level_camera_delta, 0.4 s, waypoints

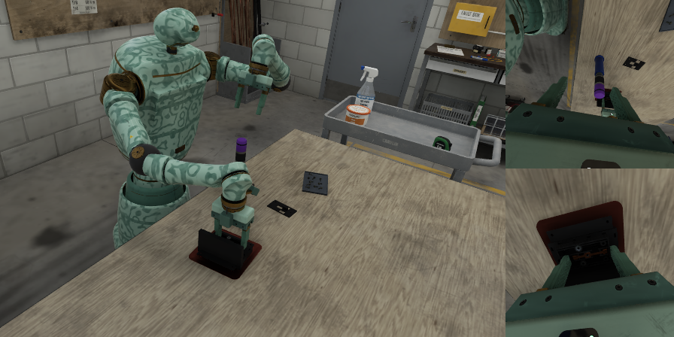R 0 734 844, 0 100 0, 89 0 -46, 73. L 26 494 1266, -18 94 -29, 85 0 -53, 80. Base. Camera 784, 4 50 86, 100 -9 0

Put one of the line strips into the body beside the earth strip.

R500496499500500500497 L500500500500500500500
